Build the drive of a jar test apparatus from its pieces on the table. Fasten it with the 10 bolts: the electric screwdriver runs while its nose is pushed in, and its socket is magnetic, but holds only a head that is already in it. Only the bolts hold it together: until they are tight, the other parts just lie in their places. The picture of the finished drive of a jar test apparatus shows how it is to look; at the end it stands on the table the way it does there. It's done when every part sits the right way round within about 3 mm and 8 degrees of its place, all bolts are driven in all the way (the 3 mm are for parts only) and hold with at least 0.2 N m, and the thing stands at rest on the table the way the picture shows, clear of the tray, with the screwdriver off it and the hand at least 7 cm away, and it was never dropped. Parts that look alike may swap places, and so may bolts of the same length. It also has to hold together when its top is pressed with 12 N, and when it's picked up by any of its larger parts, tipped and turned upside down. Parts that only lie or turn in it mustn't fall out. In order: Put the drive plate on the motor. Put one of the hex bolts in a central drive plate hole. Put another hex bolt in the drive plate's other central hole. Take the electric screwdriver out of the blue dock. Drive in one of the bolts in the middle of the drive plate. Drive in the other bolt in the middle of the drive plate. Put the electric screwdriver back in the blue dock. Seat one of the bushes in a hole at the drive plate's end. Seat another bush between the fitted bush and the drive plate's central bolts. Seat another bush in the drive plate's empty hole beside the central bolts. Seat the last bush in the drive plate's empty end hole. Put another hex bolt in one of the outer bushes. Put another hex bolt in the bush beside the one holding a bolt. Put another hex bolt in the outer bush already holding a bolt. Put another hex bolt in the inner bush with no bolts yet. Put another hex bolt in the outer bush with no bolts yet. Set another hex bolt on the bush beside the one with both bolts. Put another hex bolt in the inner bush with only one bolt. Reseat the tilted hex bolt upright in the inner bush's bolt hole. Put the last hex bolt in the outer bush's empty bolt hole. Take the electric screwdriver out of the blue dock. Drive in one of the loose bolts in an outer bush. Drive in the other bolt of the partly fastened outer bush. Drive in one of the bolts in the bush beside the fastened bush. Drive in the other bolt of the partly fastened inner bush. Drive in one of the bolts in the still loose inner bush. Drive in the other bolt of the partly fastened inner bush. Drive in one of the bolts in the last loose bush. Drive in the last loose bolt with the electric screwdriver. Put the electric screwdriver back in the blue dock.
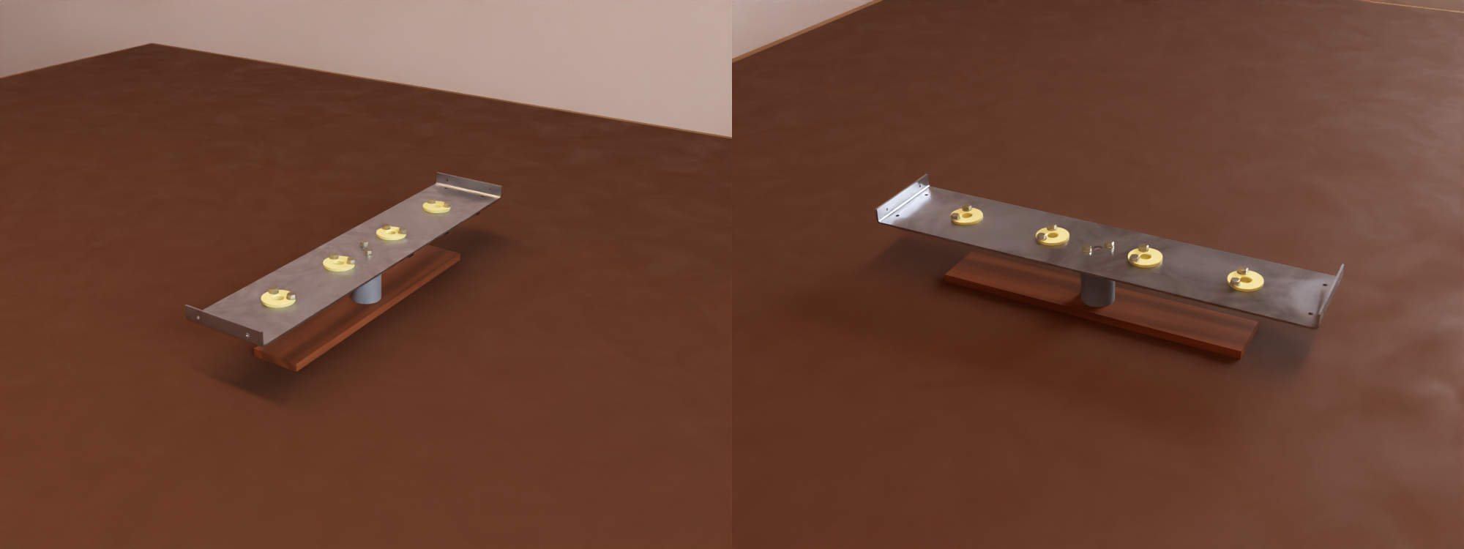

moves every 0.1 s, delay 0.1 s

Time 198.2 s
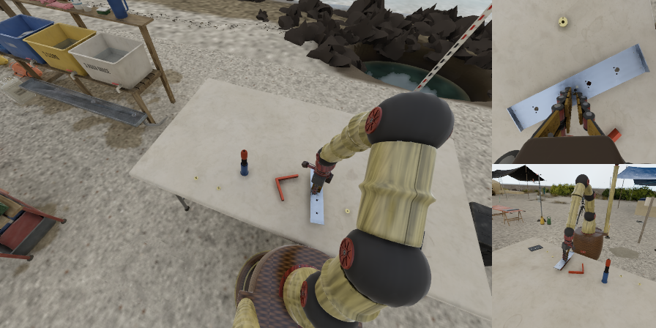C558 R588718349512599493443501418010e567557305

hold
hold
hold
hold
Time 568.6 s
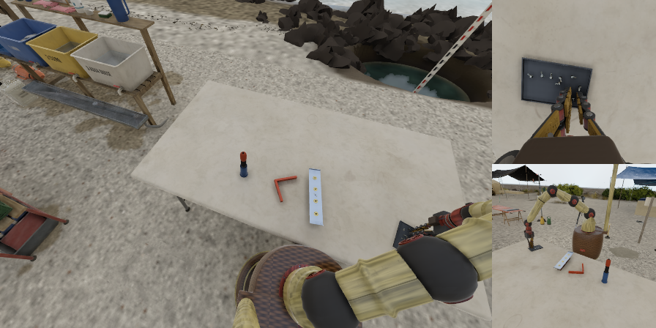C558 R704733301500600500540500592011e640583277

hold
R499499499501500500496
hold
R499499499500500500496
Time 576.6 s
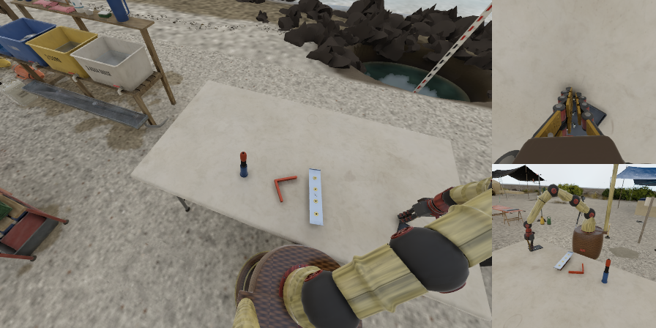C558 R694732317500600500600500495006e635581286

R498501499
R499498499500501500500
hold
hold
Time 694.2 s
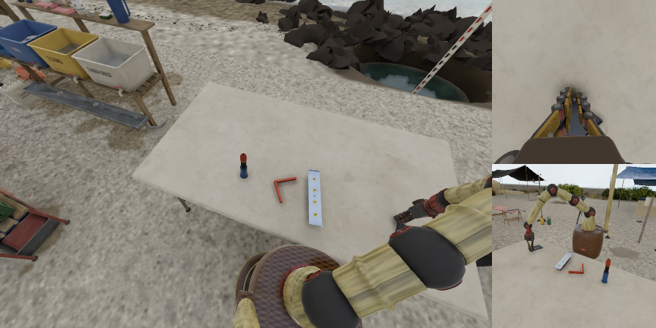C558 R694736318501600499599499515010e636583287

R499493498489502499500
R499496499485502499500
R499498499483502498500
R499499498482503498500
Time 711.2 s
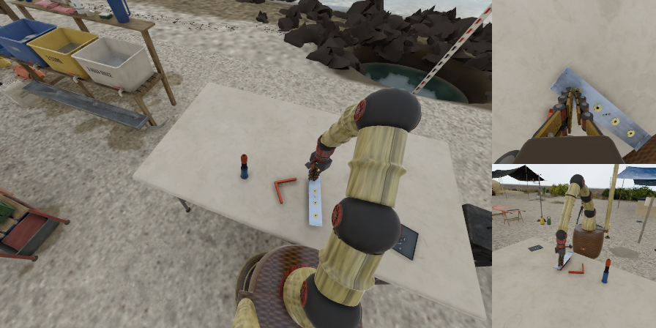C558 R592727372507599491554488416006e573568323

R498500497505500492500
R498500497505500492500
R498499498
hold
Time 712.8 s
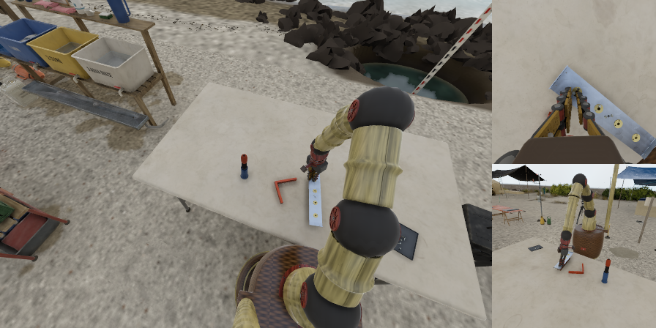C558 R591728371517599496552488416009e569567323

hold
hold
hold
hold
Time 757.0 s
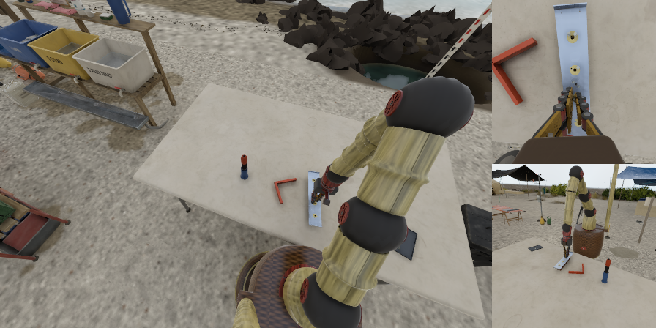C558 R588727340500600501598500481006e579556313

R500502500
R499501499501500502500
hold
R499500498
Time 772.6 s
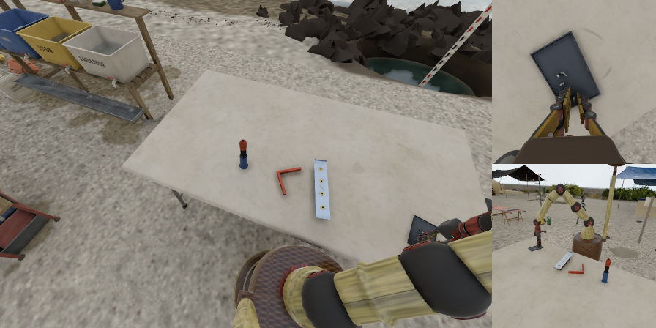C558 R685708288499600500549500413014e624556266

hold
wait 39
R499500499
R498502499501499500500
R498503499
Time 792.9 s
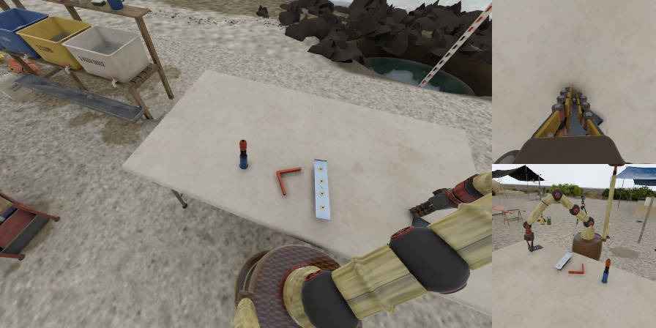C558 R694709318499600499599501513009e627567282

R499492499496500499500
R499493499492499498500
R499496499487499498500
R499498499484500498500
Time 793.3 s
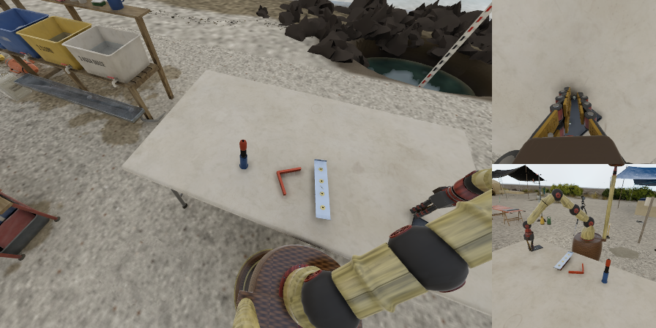C558 R694707318501600493599500514013e626566284

R500498499483500497500
R500498498482499497500
R499498498482499497500
R499498498483500497500
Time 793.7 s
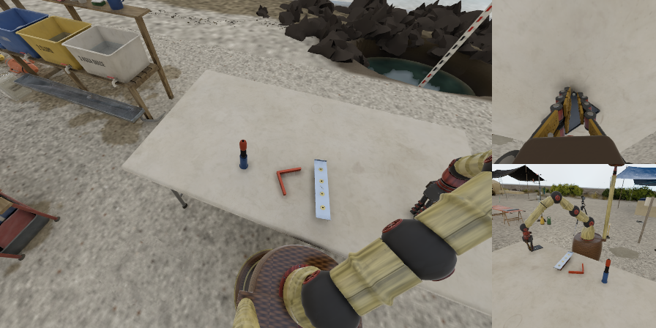C558 R694707317504595470599500514013e626572293

R499498498484500497500
R499500498487499497500
R499501499490499497500
R499502499
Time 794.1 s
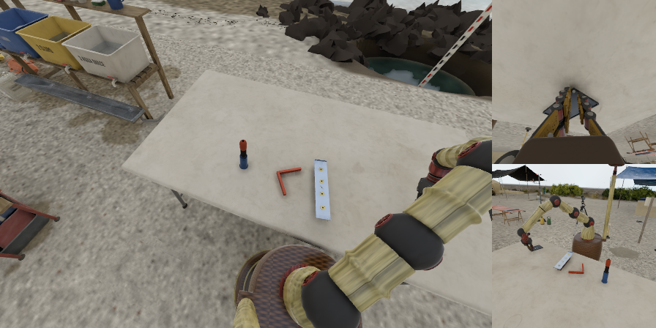C558 R694707316508586449599500515013e626580300

R499504499498500500500
hold
R499500499
hold
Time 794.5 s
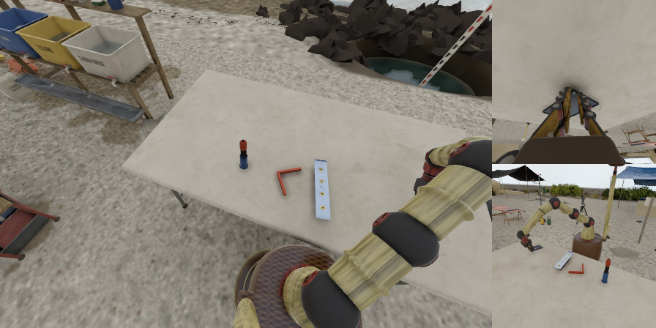C558 R694708316509583445599500515013e626583303

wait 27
R499500499500500499487
hold
hold
hold
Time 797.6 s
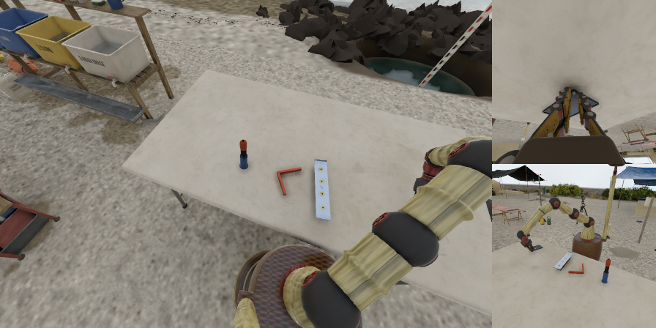C558 R695708316509583445599499515013e626583303

hold
hold
hold
hold
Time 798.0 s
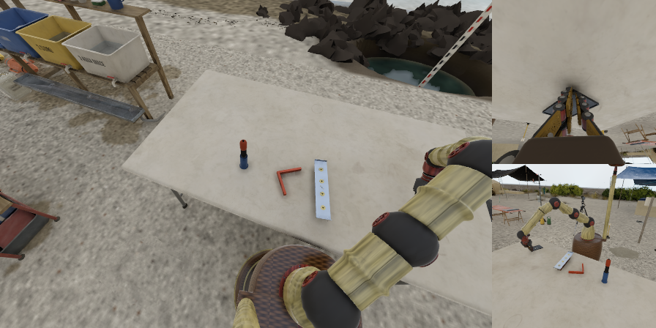C558 R695709316509583445599499516006e626583303

hold
hold
hold
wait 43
R498495499
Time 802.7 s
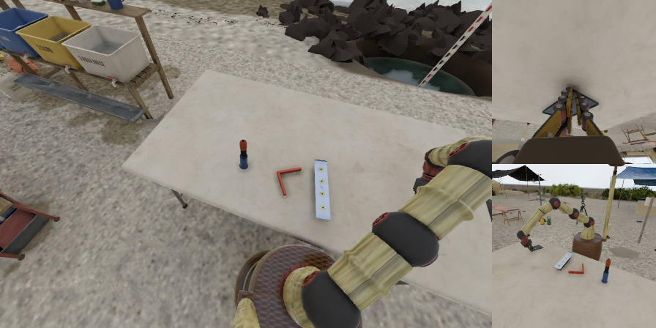C558 R695709316509583445599499515006e626583303

R496487499501500500500
R490480500502500501500
R479479500503499502500
R467482500505497502500
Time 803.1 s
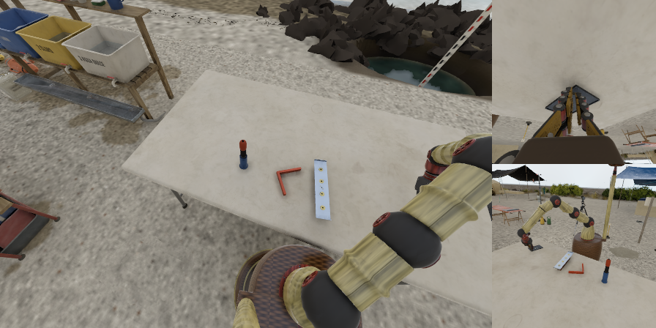C558 R692704316509584446599500516006e624579302

R457485502506496503500
R451487502507496504500
R448489502508496504500
R446491502508496505500
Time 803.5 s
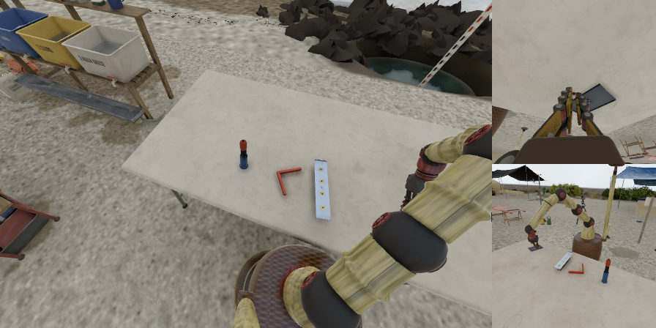C558 R674698317509589455598501522006e614564298

R444492502508496505500
R444493502508496504500
R445493500508496504500
R445492500509495504500
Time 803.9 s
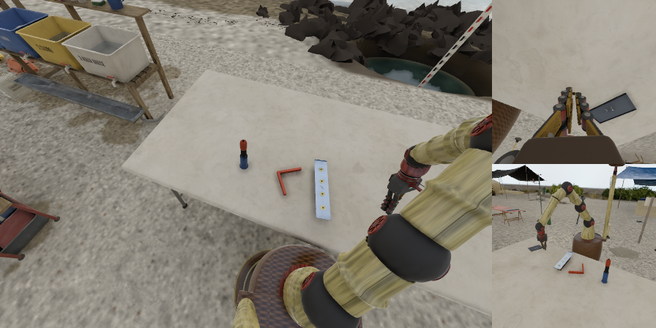C558 R651696317508594466596503529006e601551293

R445493502509495504500
R445493503509495504500
R444494504508495504500
R445494503508495504500
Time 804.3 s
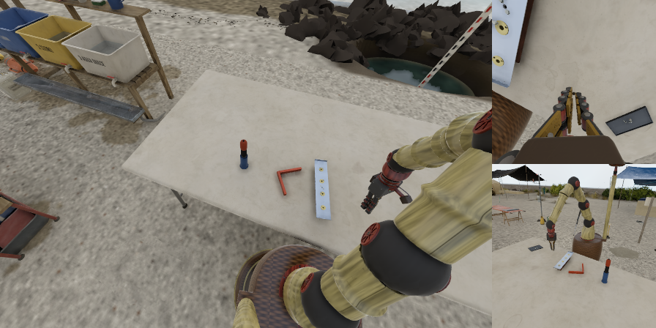C558 R628693318506598479593503537006e588541286

R447493502508496503500
R450493502508496503500
R454495503508496503500
R459497503507496503500
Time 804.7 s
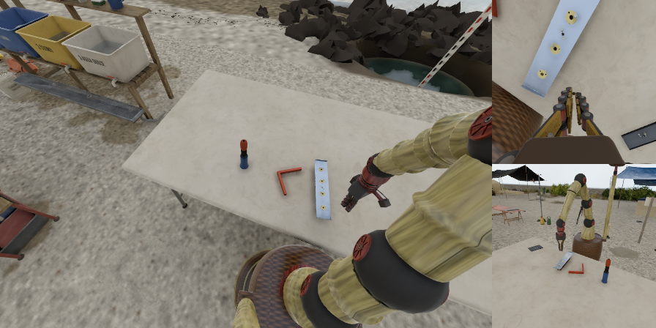C558 R607691319504599490590501543006e576534280

R465500502506496502500
R472504501504497502500e489501496
R479508500503498502500
R487509501
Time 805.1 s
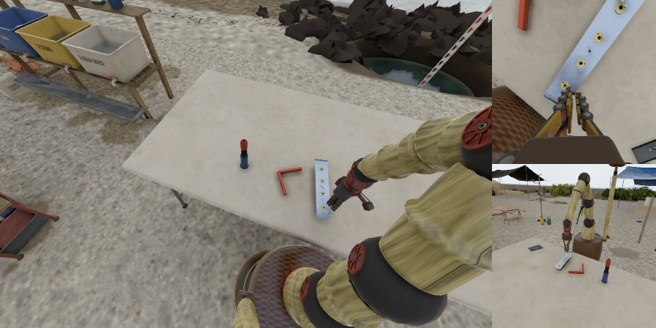C558 R593692320502600497588499547006e569531276

R494508500
R498507499501500501500
R500503499
hold
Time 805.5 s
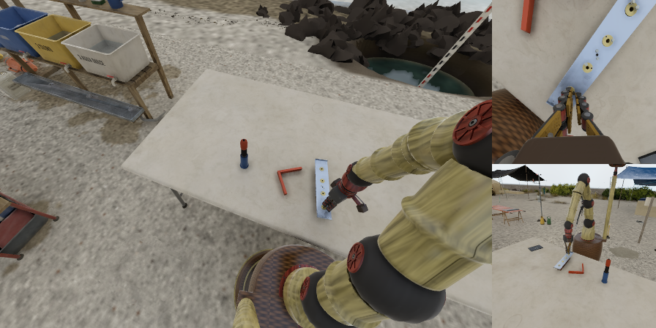C558 R590695320501600499588500548006e569532278

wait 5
R500499499
hold
hold
hold
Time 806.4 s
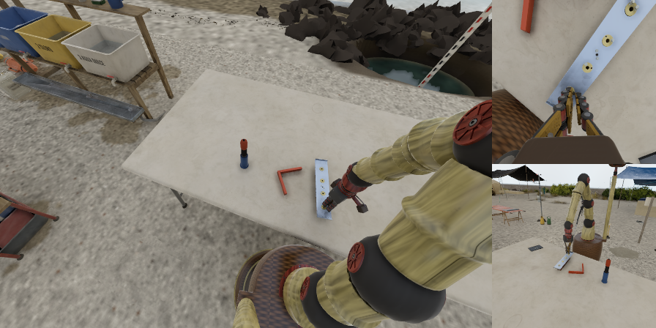C558 R590695320501600499588499548006e569532278

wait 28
R499500499499501501500
R499502498499501503500
R499503498
hold
R499500499500500500500
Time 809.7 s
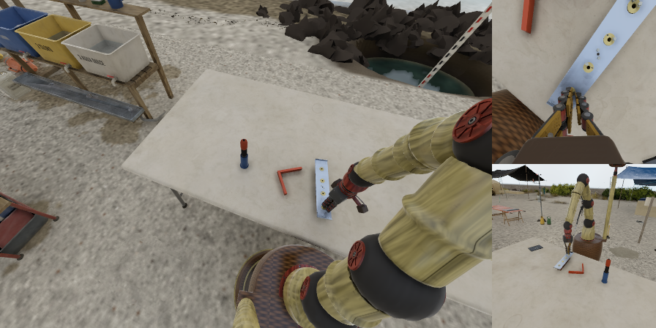C558 R590696320498600498588502547006e570533279

R499499500
hold
hold
R499499500501500501500
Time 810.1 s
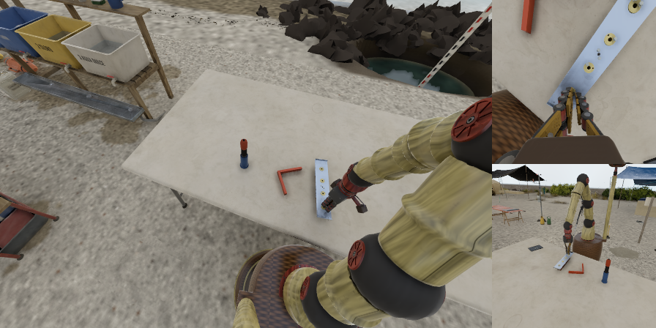C558 R590697320498600498588502547006e570533280

R499499500504500502500
R500500498507500504500e504503490
R501501496509500505500
R501501497506500504500
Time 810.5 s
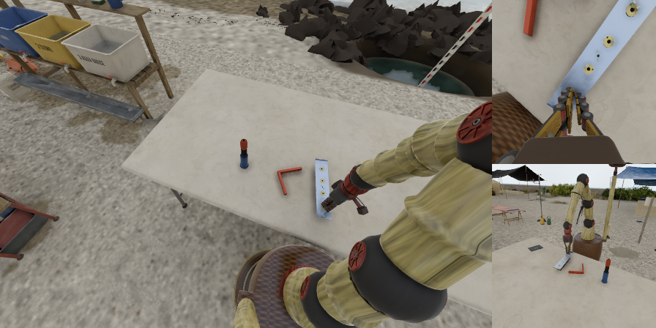C558 R590696320495600503588503547006e571533277

hold
hold
hold
hold
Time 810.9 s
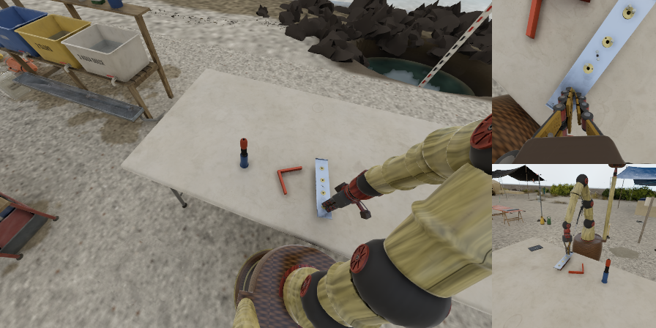C558 R590696320492599508588503547006e572533276

hold
hold
R500500498
R500500498500500500514
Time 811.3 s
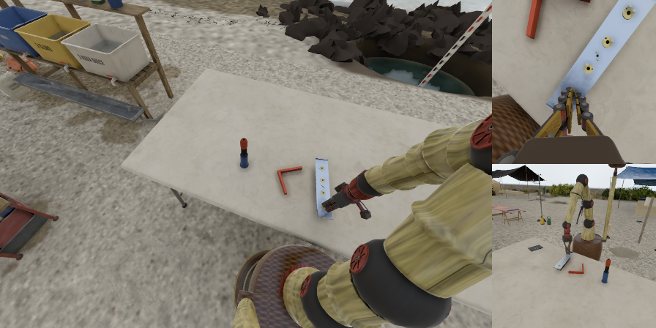C558 R590696320492599508588503547006e572532276

R500499499500500500504
hold
hold
R499499499
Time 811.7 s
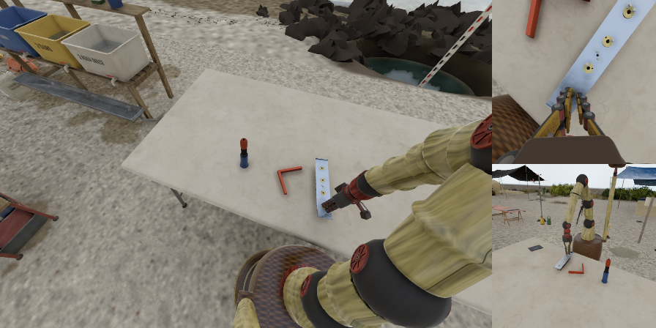C558 R590696320492599508588503547015e572533276

hold
hold
hold
hold
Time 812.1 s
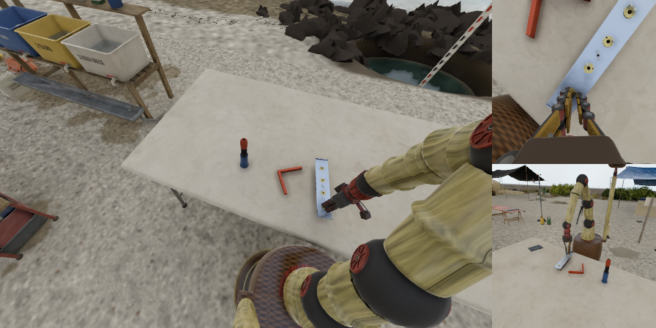C558 R590696320492599508588503547010e572533276

hold
hold
hold
hold
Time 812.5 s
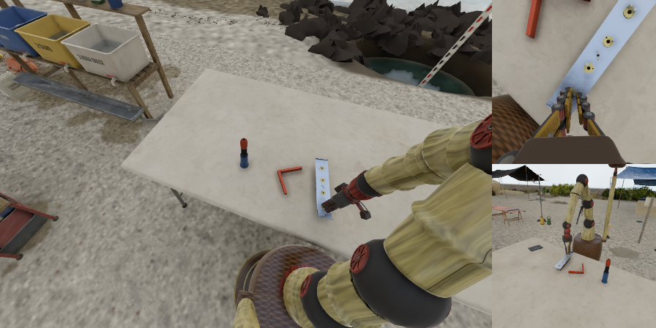C558 R590696320492599508588503547010e572533276

hold
hold
hold
hold
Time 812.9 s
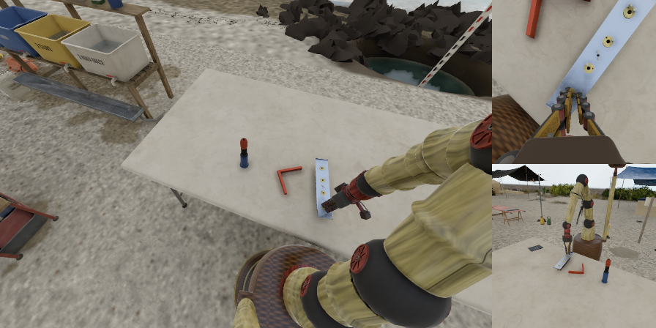C558 R590696320492599508588503547010e572533276

hold
hold
hold
hold
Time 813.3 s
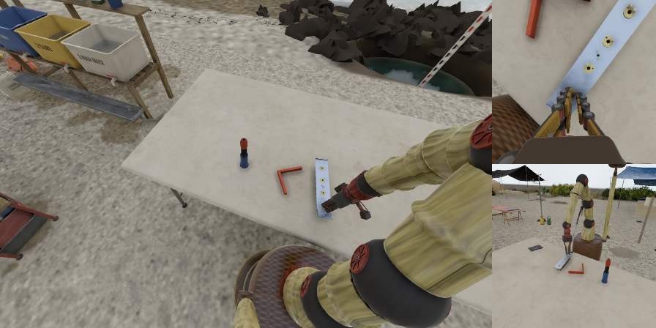C558 R590696320492599508588503547010e572533276

hold
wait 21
R500497499500500500504
R501491499
R504484498500499500500e491497484
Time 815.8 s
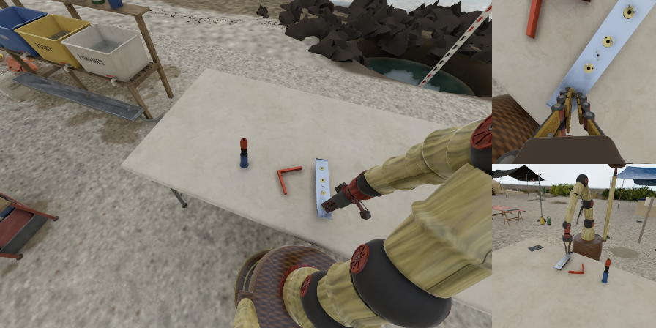C558 R590696320492599508588503547010e572532276

R513483495500496499500
R524486491500492499500
R534492490500489498500
R541498489499488498500
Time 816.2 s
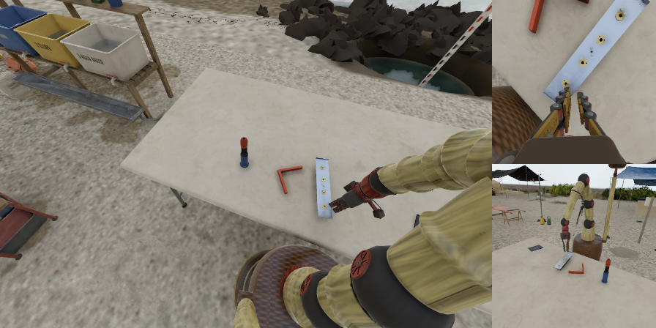C558 R598688318492599508584502554014e571530269

R546502487499487498500
R550503487499485497500
R550503486499485497500
R550503485499485497500
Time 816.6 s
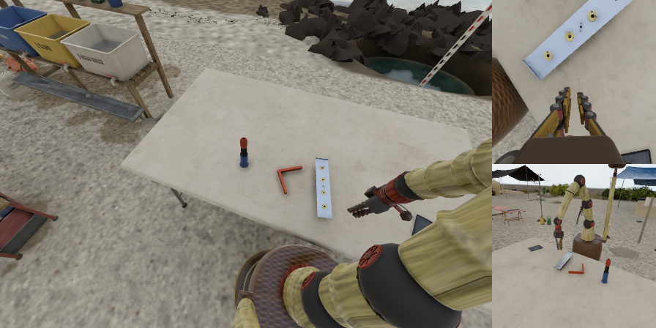C558 R617690313494600506571500570014e579532269

R550504485499485497500
R550505486499485497500
R549504487499485497500
R548503486499485497500
